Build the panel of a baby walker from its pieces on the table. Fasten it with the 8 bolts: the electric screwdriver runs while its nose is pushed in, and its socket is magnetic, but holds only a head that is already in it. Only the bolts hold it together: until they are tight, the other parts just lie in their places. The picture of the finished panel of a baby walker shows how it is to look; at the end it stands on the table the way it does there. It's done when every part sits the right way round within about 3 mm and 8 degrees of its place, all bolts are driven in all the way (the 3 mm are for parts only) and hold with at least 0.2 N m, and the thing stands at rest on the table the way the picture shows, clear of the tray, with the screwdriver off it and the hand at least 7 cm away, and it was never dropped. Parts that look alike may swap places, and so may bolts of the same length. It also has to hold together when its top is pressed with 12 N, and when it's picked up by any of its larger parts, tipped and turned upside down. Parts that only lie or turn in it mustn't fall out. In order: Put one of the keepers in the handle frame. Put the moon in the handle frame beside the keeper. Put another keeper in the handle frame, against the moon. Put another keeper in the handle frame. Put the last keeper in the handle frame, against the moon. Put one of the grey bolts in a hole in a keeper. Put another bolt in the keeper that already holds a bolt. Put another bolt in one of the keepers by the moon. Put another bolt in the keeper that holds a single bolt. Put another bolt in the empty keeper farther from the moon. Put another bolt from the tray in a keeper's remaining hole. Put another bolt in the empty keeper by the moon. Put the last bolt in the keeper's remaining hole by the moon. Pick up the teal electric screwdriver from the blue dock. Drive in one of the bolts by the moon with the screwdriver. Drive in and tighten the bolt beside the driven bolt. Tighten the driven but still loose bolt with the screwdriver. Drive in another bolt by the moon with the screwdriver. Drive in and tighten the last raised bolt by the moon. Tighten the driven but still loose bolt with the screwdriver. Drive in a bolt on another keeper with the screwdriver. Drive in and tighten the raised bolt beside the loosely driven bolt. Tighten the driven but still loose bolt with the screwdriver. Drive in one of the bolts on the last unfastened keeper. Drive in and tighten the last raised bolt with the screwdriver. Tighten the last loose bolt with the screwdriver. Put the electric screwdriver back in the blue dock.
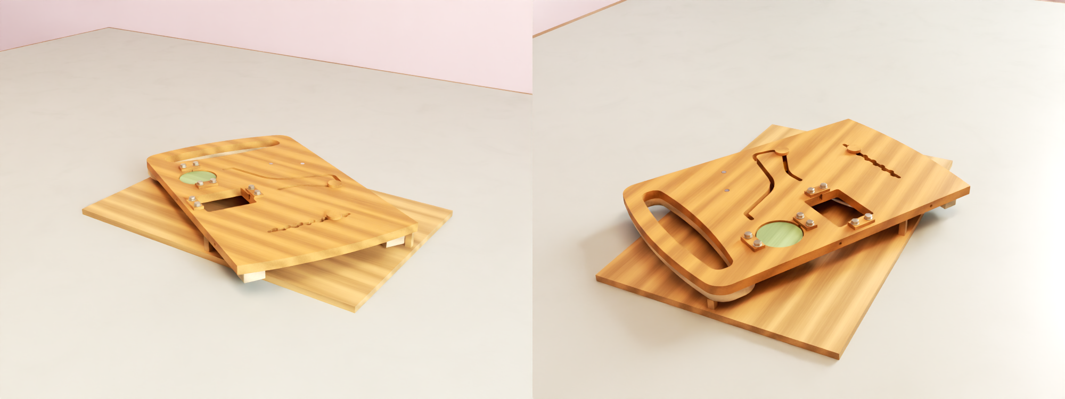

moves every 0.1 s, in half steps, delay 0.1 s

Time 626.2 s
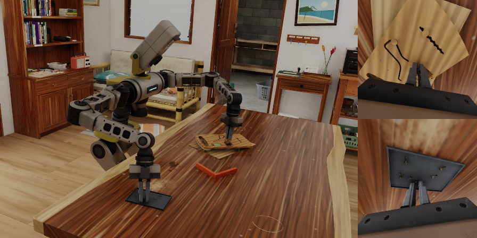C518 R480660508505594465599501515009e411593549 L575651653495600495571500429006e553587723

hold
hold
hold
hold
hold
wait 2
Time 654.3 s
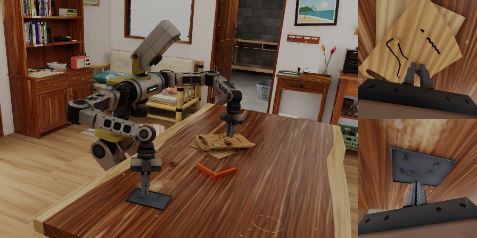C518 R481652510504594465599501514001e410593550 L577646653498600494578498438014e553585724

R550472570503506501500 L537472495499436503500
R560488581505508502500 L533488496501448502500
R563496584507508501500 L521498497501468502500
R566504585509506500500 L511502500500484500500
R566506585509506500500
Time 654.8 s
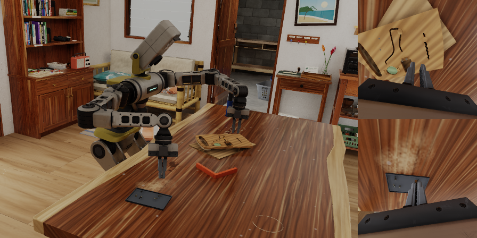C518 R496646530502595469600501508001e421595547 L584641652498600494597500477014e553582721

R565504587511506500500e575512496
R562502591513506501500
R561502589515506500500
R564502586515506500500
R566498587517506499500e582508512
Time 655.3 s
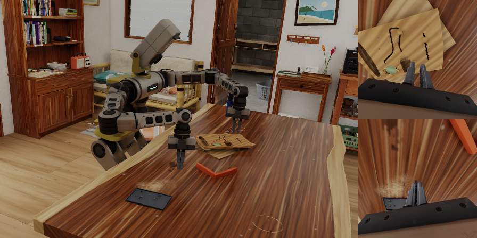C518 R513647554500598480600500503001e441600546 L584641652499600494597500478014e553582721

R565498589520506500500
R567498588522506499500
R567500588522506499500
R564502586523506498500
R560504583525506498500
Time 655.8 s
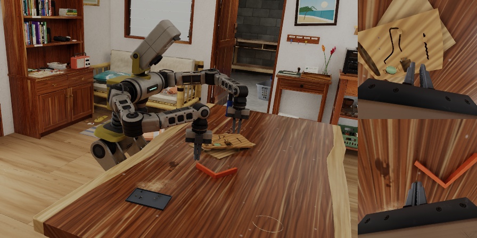C518 R531647578499600498600501497001e463602551 L584641652499600493597500478014e553582721

R560502583527506497500
R559500584527508497500
R559500585529508496500
R560502587531506495500
R564500586533506496500
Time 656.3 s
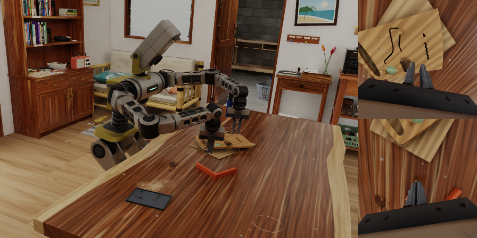C518 R547647601502597524600500490001e478607561 L584641652499600494597500478014e553582721

R564498586535506495500
R564500586536506493500
R562502586538506492500
R560504587538508492500
R561504589540508491500
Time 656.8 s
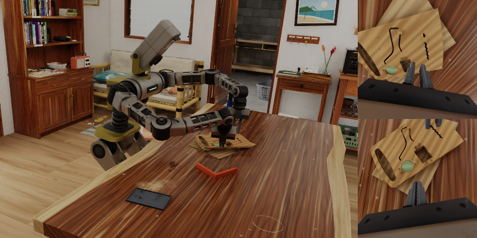C518 R564648624508583555599500485001e490612574 L584641652499600494597500478014e553582721

R564504590542506490500
R562504586542506490500
R554504573538506492500
R544502555534506492500
R529500535524504494500
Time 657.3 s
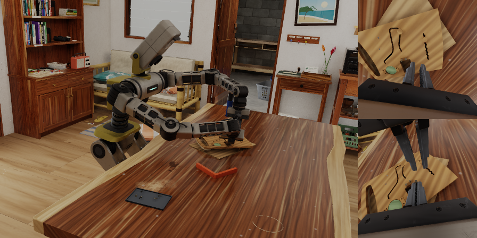C518 R579649647516557580598501480001e498619591 L584641652499600494597500478014e553582721

R518500521512502497500
R508500509504502498500
hold
hold
hold
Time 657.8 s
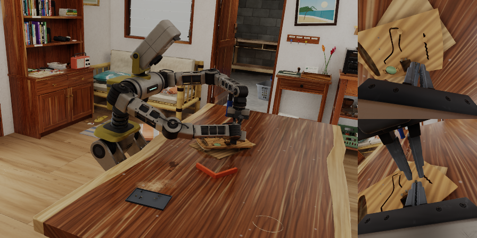C518 R582649651519550585598500478001e500620597 L584641652499600493597500478014e553582721

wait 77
L500506500
L500512500
L500514500
L498512501
L496512502
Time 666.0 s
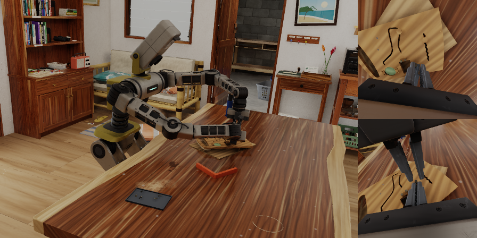C518 R582649651519550584598500478001e500620597 L584643652499600494597500478014e553583721

L496510502
L498508501
L501506502
hold
hold
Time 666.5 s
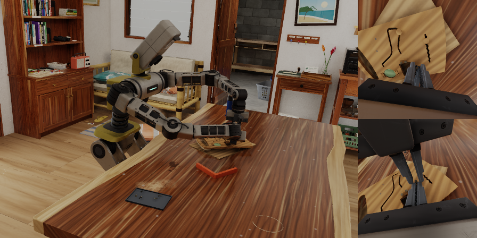C518 R582649651519550584598500478001e500620597 L583646652499600493597500478014e553584721

L500500500500500500487
hold
hold
hold
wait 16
R500500500500500500514
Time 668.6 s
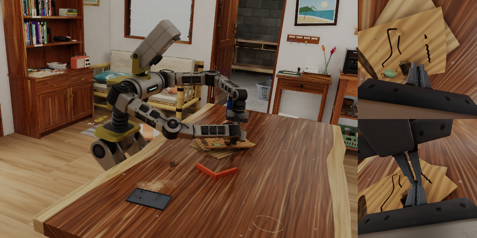C518 R582649651519550584598500478001e500620597 L583646653499600494597500478006e553584721

R500500500500500500508
hold
R500500500
hold
R499498492 L494496496
R495494478 L487490490
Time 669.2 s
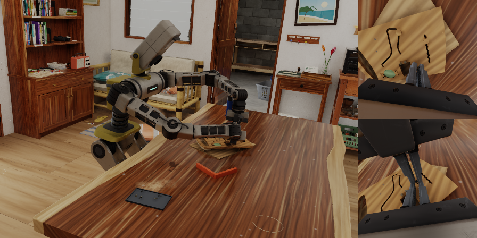C518 R582649651519550584598500478009e500620597 L583646653499600493597500478006e553584721

R487490455494510501500 L467490475
R476488436485522505500 L445494459
R463490427478534510500 L436498449
R454490424474542511500 L440502452
R443494425473546514500 L453506462
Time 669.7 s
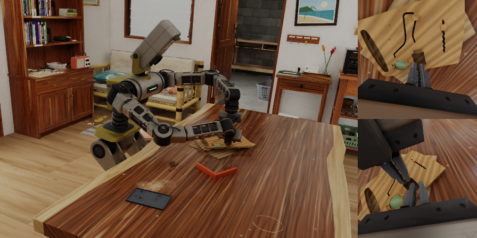C518 R576646636532561572591500459009e491622581 L571644643499600494597500478006e553583717

R435496426473548518500 L470508476
R430496426475550522500 L485506487
R429496424476552524500
R429498422479552527500 L499500498
R429498422482552528500
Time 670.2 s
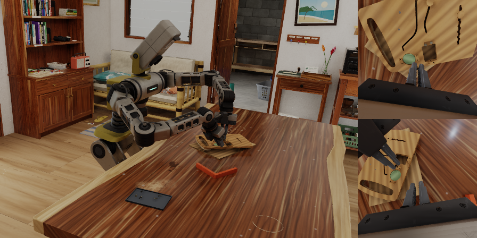C518 R559645615546582535563499422009e474615560 L566645638499600493597500478006e552583713

R427498423486552528500
R428500425489552529500
R428502427492552532500
R430502426494554531500
R430500426496552530500
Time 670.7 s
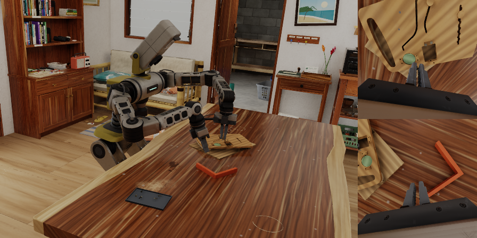C518 R540645594533594506519500402009e463608553 L566645638499600493597500478006e552583713

R433500427498552531500
R435502426502552530500
R435504422506552528500
R434506420507552525500
R432504421508552523500
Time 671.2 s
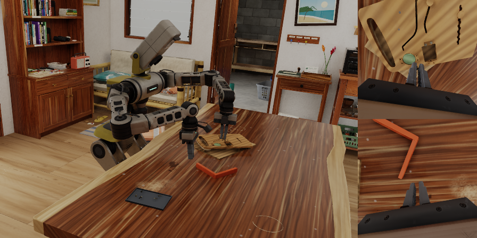C518 R522645573508600497470500405009e453605548 L566645638499600493597500478006e552583713

R431504423511552521500
R431502423513552520500
R431502423513552519500
R430500421513552514500
R430502419514552511500
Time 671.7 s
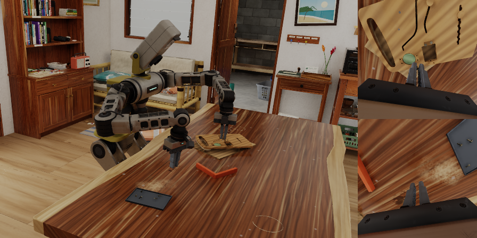C518 R503646552491599509428500430009e438602546 L566645638499600493597500478006e552583713

R427504418514552511500
R426504421515552509500
R422500423513552505500
R423500425511550504500
R429506428511550504500
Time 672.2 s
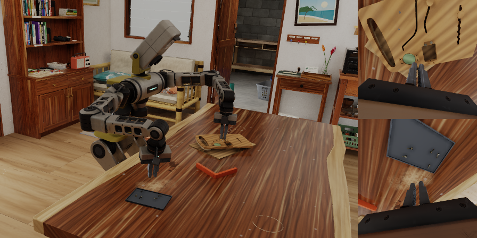C518 R483647530492596527404500473009e423598546 L566645638499600493597500478006e552583713

R441518441510548502500
R458536459504540500500
R478542479502528499500
R492532492500514500500
R500518500
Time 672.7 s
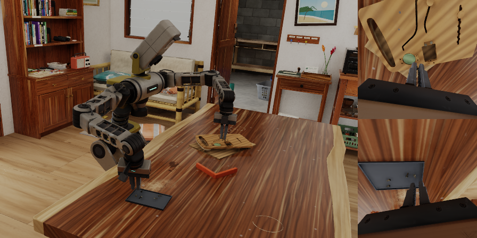C518 R471654519502594534400500508009e416596548 L566645638499600493597500478006e552583713

hold
R503502501500500500500
hold
hold
R500498500
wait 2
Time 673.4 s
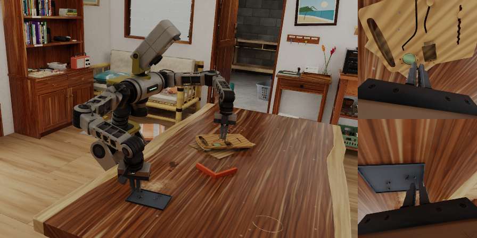C518 R471656519503594533400499509009e416596548 L566645638499600493597500478006e552583713

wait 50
L500502500
R501506502 L501508508
R502512504 L505516515
R502516504 L505518511
R502514504 L502516504
R501512502 L500512500
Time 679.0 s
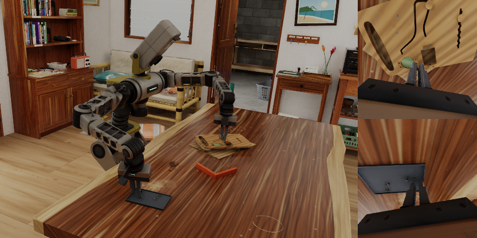C518 R472658519503594533400500509009e416596548 L566648640499600493597500478006e553584715

R503510501 L499510498
R503508501 L499508498
R502506499 L500506500
L500504500
L499504498
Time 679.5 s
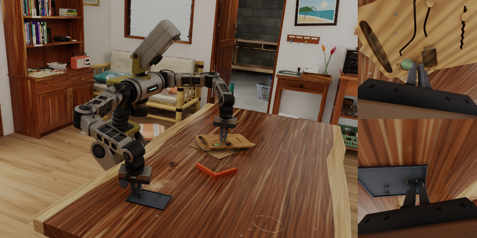C518 R472660520503594533400500509009e417597548 L566650640499600493597500478006e553585714

hold
L502500499
L503500501
L501500502
L498502501
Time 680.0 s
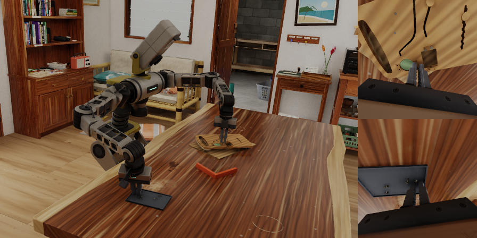C518 R472660520503594534400500509009e417597548 L566651640499600493597500478006e553586714

L497502499
L497502497
L498502496
L503502497
L504500500
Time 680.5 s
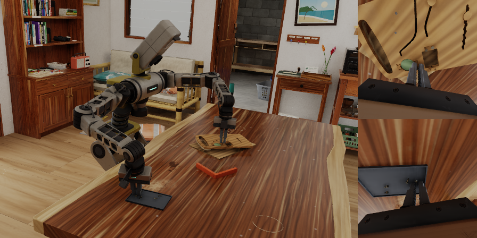C518 R472660520503594534400500509009e417597548 L566651640499600493597500478006e553586714

R500502500 L504500500
hold
L500502500
L499502498
hold
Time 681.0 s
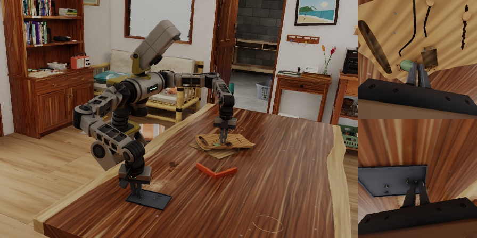C518 R472660520503594533400500509009e417597548 L566651640499600493597500478006e553586714

hold
hold
hold
hold
hold
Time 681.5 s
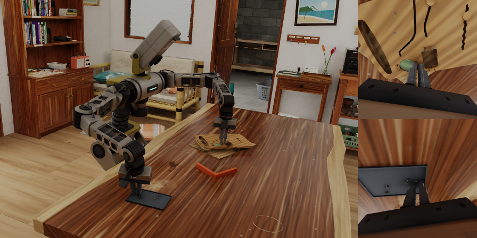C518 R472660520503594533400500509009e417597548 L566652640499600494597500478006e553586714

hold
hold
hold
hold
hold
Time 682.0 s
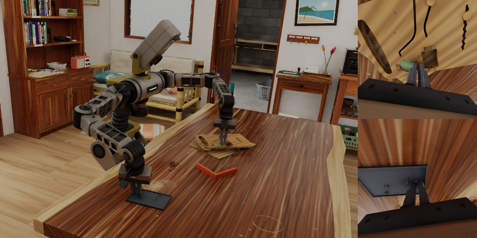C518 R472660520503594533400500509009e417597548 L566652640499600494597500478006e553586714

hold
hold
hold
hold
hold
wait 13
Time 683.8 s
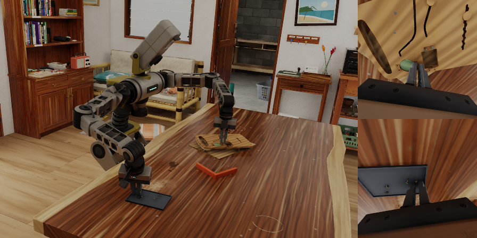C518 R472660520503594533400500509009e417597548 L566652640499600494597500478006e553586714

hold
hold
hold
hold
hold
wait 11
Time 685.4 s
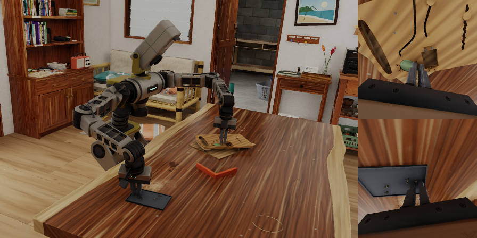C518 R472660520503594533400500509009e417597548 L566652640499600494597500478006e553586714

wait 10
R500502500500500500490 L500502500500500500507
hold
L500504500
L500504500
L501504502
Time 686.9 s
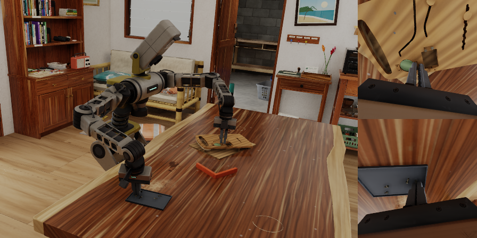C518 R472660520503594533400500509001e417597548 L566652640499600494597500478007e553586714

L502502499
R499498498 L502502499
R499486498
R505468502500498500500 L503502501
R516448512500488500500
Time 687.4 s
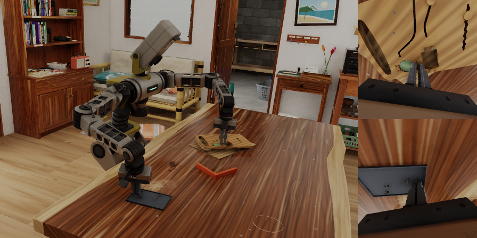C518 R472659520503594533400500509001e417597548 L566652640499600494597500478007e553586714

R528440529500474500500 L501502502500500500515
R542456551498460501500 L501500502500500500508
R554478568498452501500
R564494577496448500500
R568502581495448498500 L499500498
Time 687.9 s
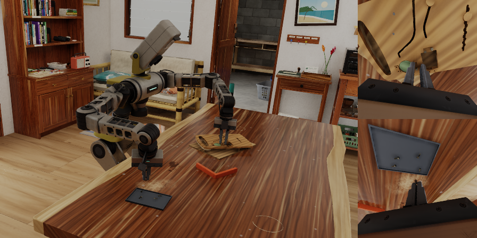C518 R479648528495595532401499487001e421597547 L567653640498600494597500478014e553587714

R571502582494448496500e557514495
R571500582493448494500 L500498500
R568498581490448493500 L500488500
R566500580490448493500 L503474503
R567502578492450491500 L513456510
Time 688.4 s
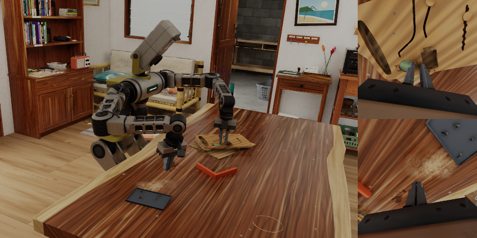C518 R498647550484597521419499441001e437602546 L567652640498600494597500478014e553586714

R567506578490450487500 L529450520
R568502579491448484500 L549458531
R568498579492448482500 L563476538
R567500578494448481500 L563492538
R566502576495448478500 L550502535
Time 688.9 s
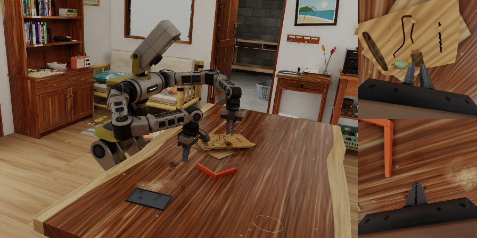C518 R518647573491600503460499408001e455606549 L576641647499600493597500478014e553582718

R567500578496448476500 L533502525
R568498581497448473500 L519500513
R568498581501450471500
R568498581505450472500
R568498581507448471500
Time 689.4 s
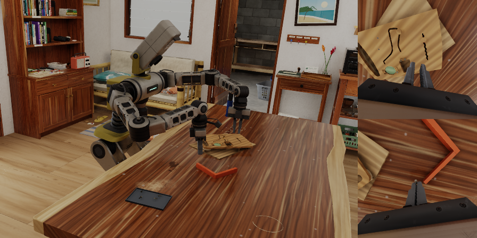C518 R536647595513599500508499400001e470609556 L584641652498600494597500478014e553583721

R568500581510448467500 L500500500
R568502579514448468500
R569504577517448469500
R570504579521448469500
R570502579526450469500
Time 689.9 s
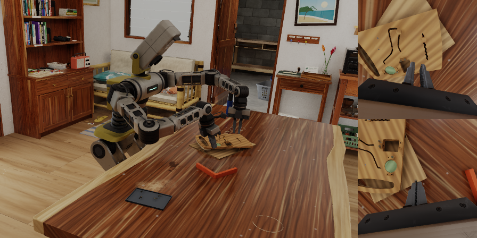C518 R554648617535591522555499416001e479614563 L584641652499600494597500478014e553583721

R568502579531450471500
R567500578534448472500
R566500576537450475500
R564500570537452479500
R556502558535460485500
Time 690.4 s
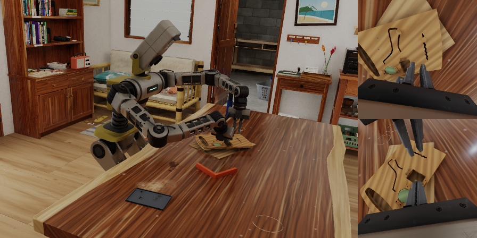C518 R572648639534570563588500452001e488622576 L584641652499600494597500478014e553583721

R544504546530468489500
R529502531521478493500
R518500521511488495500
R508500509505496498500
R503500503502498499500
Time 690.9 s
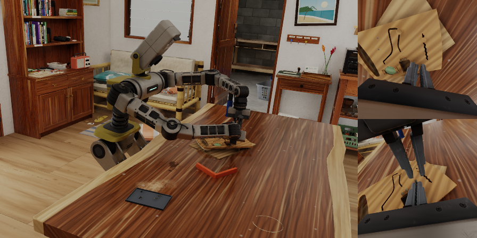C518 R582649650520551584597500477001e500620596 L584641652499600494597500478014e553583721

R500500500
hold
hold
hold
hold
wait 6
